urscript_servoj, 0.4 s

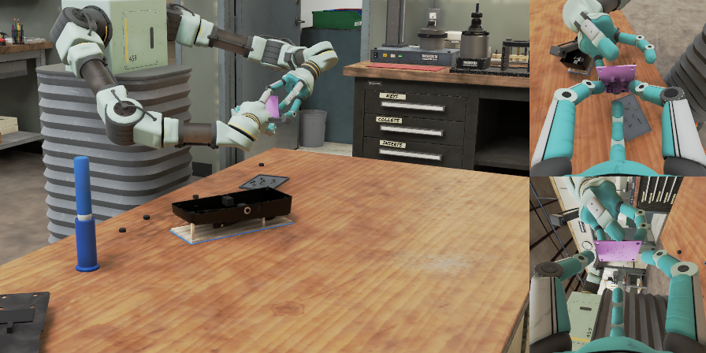R joints 52 27 -60 71 -52 84 -92, 498 2 226, -26 96 11, -47 -3 -88, 76, tips 0 -46 147, 40 23 146, -40 23 146. L joints 69 34 -68 80 148 -84 72, 524 44 220, -21 -82 -53, -92 -1 38, 35, tips 0 27 146, 23 -16 147, -19 -11 145. Torso joints 366. Base. Camera 1443 -1809 576, -44 86 -26, 89 46 0
servoj([0.9018, 0.4791, -1.0418, 1.2312, -0.9016, 1.4657, -1.6010]) # right
rq_move(119) # right
set_thumb([0.000, -0.046, 0.147]) # right
set_index([0.040, 0.023, 0.146]) # right
set_middle([-0.040, 0.023, 0.146]) # right
servoj([1.2018, 0.5994, -1.1793, 1.4016, 2.5840, -1.4646, 1.2523]) # left
rq_move(192) # left
set_thumb([0.000, 0.027, 0.146]) # left
set_index([0.023, -0.016, 0.147]) # left
set_middle([-0.019, -0.011, 0.145]) # left
set_torso([0.366])
set_base([0.000, 0.000, 0.0000])

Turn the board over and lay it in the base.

servoj([0.9073, 0.4624, -1.0430, 1.2217, -0.9040, 1.4551, -1.5943]) # right
rq_move(118) # right
set_middle([-0.039, 0.023, 0.146]) # right
rq_move(218) # left
set_thumb([0.000, 0.023, 0.145]) # left
set_index([0.019, -0.011, 0.145]) # left
